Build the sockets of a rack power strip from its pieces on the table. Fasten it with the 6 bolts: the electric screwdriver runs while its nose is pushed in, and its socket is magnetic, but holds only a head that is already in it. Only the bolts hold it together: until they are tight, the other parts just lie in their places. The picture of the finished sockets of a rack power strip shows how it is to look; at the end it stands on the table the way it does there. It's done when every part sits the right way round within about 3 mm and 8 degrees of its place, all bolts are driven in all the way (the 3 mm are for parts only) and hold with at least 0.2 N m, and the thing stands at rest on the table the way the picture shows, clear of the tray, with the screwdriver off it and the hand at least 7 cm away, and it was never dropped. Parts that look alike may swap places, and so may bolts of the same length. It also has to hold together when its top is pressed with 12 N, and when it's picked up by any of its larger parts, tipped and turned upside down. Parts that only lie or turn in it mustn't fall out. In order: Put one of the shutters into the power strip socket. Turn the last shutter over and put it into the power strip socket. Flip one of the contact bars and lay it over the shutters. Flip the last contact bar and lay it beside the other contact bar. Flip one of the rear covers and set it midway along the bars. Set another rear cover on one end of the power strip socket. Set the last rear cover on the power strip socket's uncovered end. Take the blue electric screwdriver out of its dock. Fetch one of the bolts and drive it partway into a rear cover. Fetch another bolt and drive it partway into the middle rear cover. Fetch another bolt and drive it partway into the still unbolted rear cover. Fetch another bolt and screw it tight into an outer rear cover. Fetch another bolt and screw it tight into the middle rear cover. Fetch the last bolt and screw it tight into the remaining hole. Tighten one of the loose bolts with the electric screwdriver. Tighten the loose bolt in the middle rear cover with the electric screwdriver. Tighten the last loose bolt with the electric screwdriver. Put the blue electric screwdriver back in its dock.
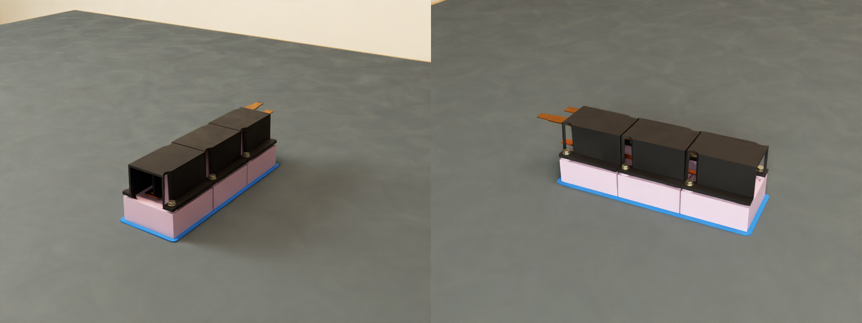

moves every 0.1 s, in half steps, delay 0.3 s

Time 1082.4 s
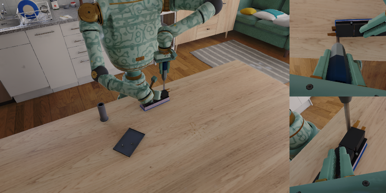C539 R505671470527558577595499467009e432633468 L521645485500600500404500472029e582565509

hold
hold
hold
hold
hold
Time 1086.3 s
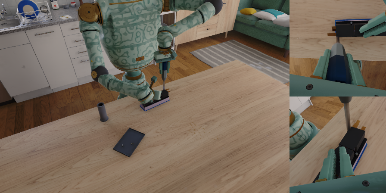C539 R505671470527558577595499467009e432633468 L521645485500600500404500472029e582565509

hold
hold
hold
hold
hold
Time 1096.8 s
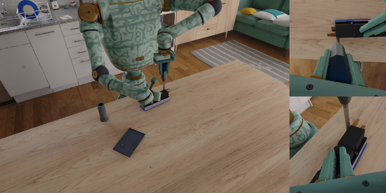C539 R506672470528557578594499467009e433633468 L521647485501600500404501472029e582566509

hold
hold
hold
hold
hold
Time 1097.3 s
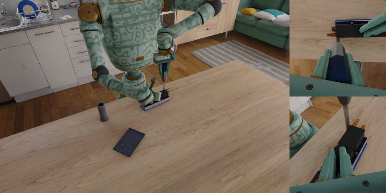C539 R505672470528557578594499467009e433633468 L521648485501600500404501472029e582566509

L502508500
hold
hold
hold
hold
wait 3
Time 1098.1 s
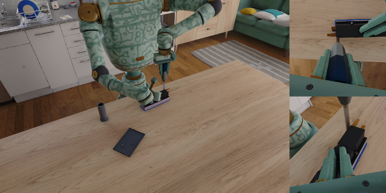C539 R505672470528557578594499467009e433633468 L521648485501600500404501472029e582566509

hold
hold
hold
hold
hold
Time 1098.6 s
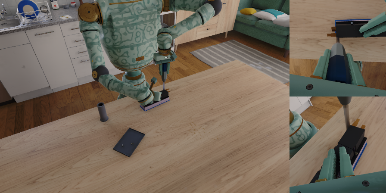C539 R505672470528557578594499467009e433633468 L521648485501600500404501472029e582566509

hold
hold
hold
hold
hold
hold
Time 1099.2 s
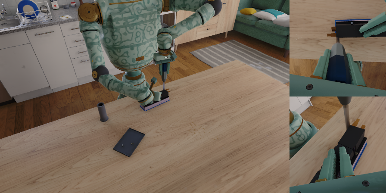C539 R505672470528557578594499467009e433633468 L521648485501600500404501472029e582566509

hold
hold
hold
hold
hold
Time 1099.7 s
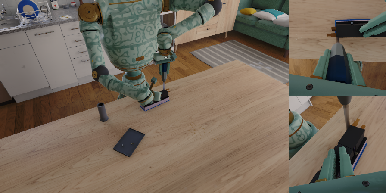C539 R505672470528557578594499467009e433633468 L521648485501600500404501472029e582566509

hold
hold
hold
hold
hold
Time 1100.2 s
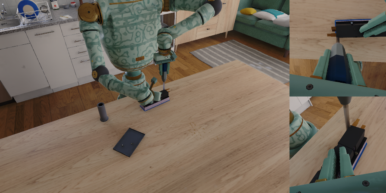C539 R505672470528557578594499467009e433633468 L521648485501600500404501472029e582566509

hold
L500500500
L502490500
L502488500
L502486500
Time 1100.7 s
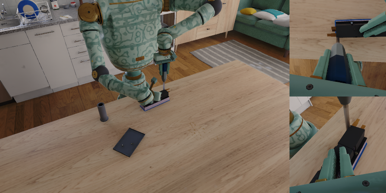C539 R505672470528557578594499467009e433633468 L521648485501600500404501472029e582566509

L500482502
L498482504
R494502496 L498480502
R492492486 L498478500
R487480476496496498500 L498474500
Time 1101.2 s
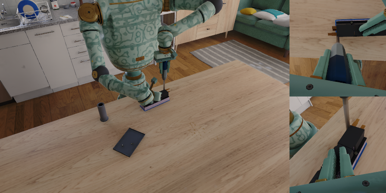C539 R506672470528557578594499467009e433633468 L521645485501600500404501472029e582564510

R483470466492492492500 L498466500
R481478466488486486500 L498470502
R481494472486478480500 L500478500
R485500476484474478500 L500486500
R485502476482476478500
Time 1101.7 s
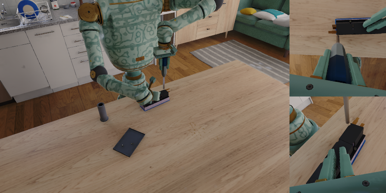C539 R503668465527559577595496470009e431631465 L521638485501600500404501472029e582559510

R483502476481476476500e502500502
R483502476483476476500
R485502476484474478500
R487502476482474478500
R487502476482474478500
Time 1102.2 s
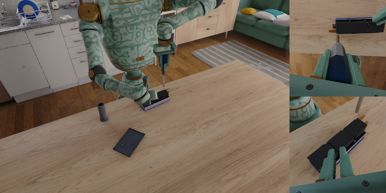C539 R498668457523565572596473493009e430629463 L521635485501600500404501472029e582556511

R485502476482474478500
R483502476484474480500
R485502474484474480500e494494490
R485502474484474480500
R485504476484472480500
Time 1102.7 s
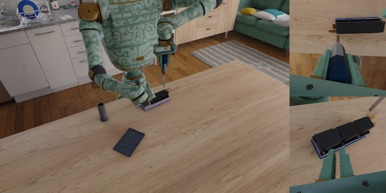C539 R495669450521572566587455522009e430629462 L521635485501600500404501472029e582556511

R483504476484472482500
R486502478484472482500e492494490
R483502476484472482500
R483502474484470482500
R485502474484470484500e496494492
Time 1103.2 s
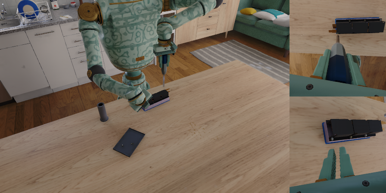C539 R491670444519577561570446547009e429628461 L521635485501600500404501472029e582556511

R485500476486470484500
R483500476486470484500
R483500476486470484500
R485500476486468486500
R485500474484468486500
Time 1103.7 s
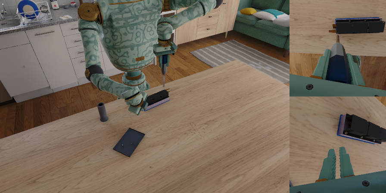C539 R487671436516583553542446573009e427626458 L521635485501600500404501472029e582556511

R485500474484468486500e492494494
R485502476486468486500
R485502474486468488500e496492492
R485502474486468488500
R485500474486468488500
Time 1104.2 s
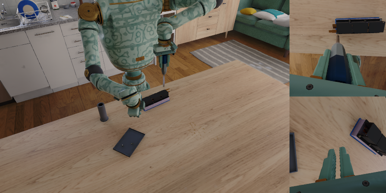C539 R483671429513588545510453588009e427626458 L521635485501600500404501472029e582556511

R485502476488466490500
R485502476488466490500
R485502476486466490500
R483502476486466490500
R483500476486466492500
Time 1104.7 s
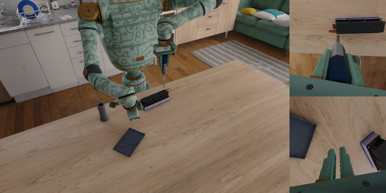C539 R480671422510592538478465591009e427624456 L520635485501600500404501472029e582556511

R483500476488466492500
R485500474488466492500
R485500474488464494500
R483500474488464494500
R483500474488464494500
